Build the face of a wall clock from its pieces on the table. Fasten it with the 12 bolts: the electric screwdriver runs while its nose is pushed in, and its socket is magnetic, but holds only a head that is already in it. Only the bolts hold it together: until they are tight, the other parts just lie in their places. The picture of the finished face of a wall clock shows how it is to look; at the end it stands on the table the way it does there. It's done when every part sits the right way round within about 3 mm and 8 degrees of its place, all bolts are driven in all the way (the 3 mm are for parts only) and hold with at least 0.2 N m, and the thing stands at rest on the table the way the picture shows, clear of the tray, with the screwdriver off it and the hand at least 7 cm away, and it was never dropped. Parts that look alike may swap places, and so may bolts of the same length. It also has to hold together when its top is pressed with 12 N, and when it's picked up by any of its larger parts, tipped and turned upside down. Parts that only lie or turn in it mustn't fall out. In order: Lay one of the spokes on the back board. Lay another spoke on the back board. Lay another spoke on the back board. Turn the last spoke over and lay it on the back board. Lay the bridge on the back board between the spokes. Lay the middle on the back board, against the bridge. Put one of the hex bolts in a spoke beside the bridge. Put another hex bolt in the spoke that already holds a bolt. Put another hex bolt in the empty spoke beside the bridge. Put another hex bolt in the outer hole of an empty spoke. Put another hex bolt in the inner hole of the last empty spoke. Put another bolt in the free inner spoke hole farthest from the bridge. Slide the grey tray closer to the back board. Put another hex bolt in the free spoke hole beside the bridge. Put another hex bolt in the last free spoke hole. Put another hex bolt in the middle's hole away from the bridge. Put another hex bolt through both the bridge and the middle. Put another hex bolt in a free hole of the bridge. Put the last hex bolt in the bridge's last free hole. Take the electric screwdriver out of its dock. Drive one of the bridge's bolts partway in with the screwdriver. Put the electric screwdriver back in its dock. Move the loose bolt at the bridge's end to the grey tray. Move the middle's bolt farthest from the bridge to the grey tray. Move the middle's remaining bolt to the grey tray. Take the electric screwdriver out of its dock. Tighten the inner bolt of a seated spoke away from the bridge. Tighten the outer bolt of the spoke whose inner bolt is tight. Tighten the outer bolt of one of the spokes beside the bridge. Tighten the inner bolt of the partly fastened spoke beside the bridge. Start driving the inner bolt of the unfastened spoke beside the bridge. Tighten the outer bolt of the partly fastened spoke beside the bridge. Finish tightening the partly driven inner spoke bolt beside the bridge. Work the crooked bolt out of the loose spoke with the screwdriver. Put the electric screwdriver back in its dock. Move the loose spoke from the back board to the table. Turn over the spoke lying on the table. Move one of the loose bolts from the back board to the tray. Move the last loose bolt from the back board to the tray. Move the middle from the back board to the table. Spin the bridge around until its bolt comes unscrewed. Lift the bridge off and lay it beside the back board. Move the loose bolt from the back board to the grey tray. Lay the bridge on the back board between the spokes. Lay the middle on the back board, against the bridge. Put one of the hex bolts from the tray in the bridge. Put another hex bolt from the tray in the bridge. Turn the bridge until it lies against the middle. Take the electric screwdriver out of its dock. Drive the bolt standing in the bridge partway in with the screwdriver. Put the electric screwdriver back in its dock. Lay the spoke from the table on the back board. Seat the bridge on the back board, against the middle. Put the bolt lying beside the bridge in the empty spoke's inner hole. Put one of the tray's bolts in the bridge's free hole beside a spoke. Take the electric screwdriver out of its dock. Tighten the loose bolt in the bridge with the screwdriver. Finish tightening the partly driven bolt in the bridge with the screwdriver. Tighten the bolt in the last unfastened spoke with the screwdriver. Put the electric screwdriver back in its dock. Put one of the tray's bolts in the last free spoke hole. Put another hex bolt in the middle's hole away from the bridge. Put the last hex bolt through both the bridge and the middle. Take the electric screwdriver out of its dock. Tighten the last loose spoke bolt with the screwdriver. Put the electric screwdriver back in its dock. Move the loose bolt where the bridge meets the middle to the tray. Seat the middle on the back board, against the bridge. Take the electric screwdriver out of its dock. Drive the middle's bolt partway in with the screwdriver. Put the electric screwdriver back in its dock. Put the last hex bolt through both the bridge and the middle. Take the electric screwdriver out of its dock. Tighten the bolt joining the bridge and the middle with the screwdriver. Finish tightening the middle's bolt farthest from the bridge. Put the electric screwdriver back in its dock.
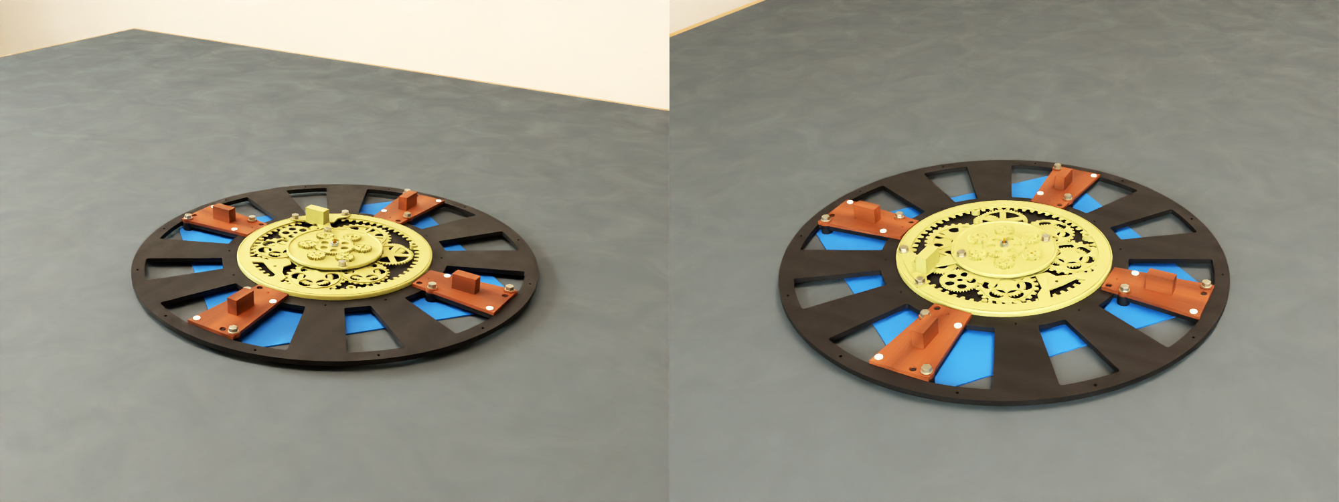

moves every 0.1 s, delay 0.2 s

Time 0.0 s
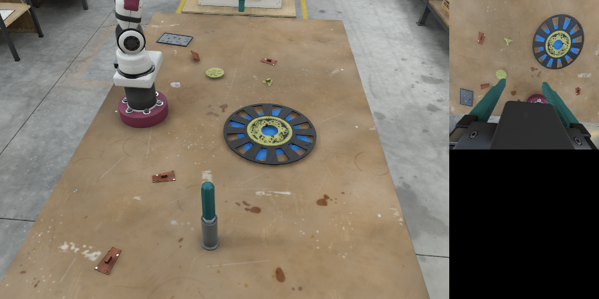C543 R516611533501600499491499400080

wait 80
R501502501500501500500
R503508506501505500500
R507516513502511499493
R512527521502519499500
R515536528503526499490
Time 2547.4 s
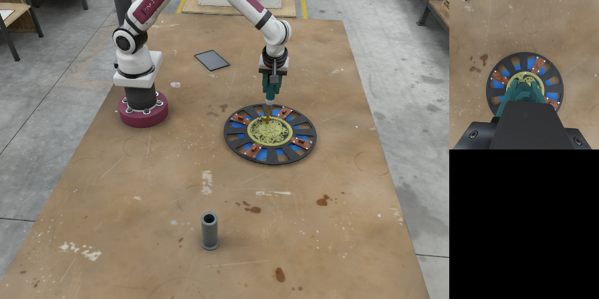C543 R540663492506593535598500482028

R500504500
R500504500
hold
hold
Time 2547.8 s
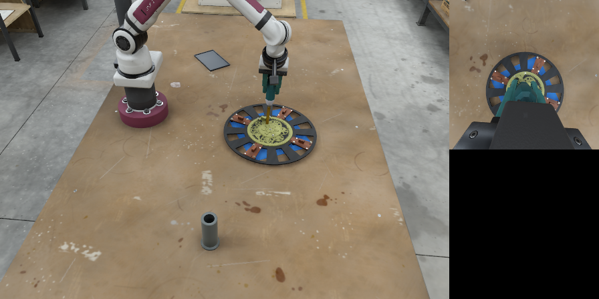C543 R540663492506593535598500482028

hold
hold
hold
hold
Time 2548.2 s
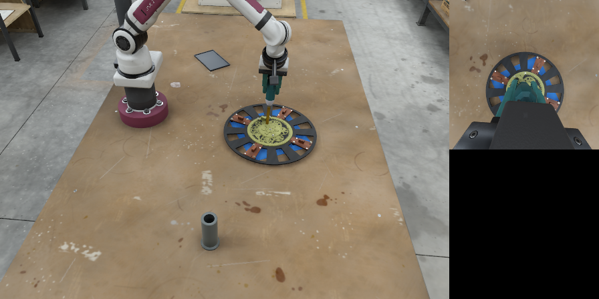C543 R540663492506593535598500482028

hold
hold
R500504500
hold
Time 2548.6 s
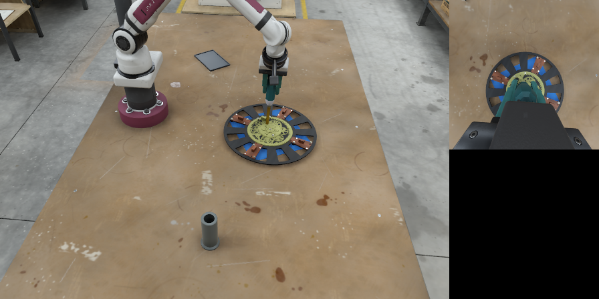C543 R540663492506593535598500482028

hold
hold
hold
hold
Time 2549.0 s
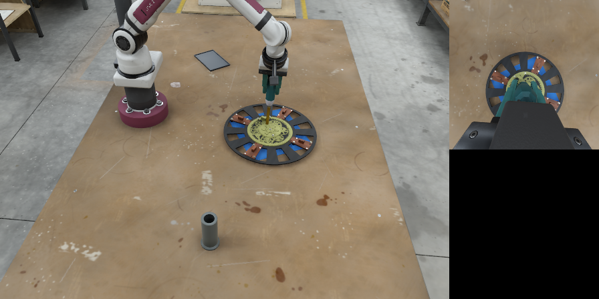C543 R540663492506593535598500482028

hold
hold
hold
hold
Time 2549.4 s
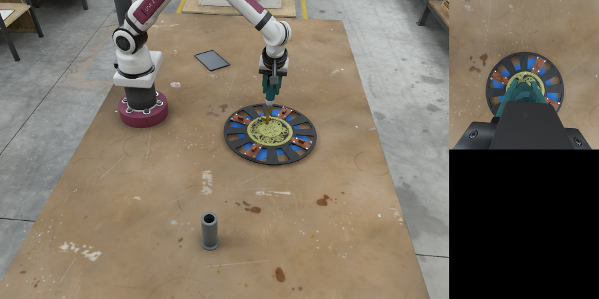C543 R540663492506593535598500483028

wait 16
R500503501499500500500
R502501505495500501500
R503500510491500503500
R504503515487500504500
R505506518484499505500
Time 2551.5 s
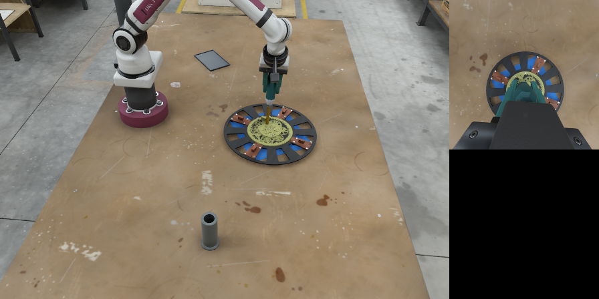C543 R540663493505594532598500482028

R506507519484499506500
R507507519485500507500
R506507517488501505500
R504507514491500504500
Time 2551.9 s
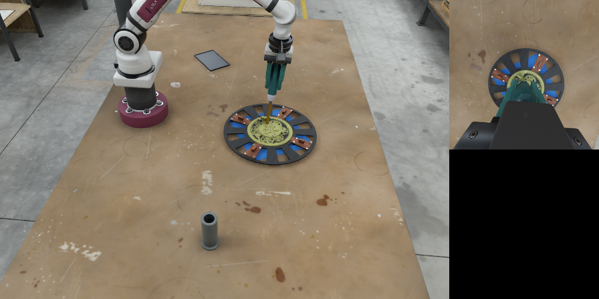C543 R543664500498600508598504483028

R503503510496500502500
R501499505
R500492500506500498500
R499486496509500497500
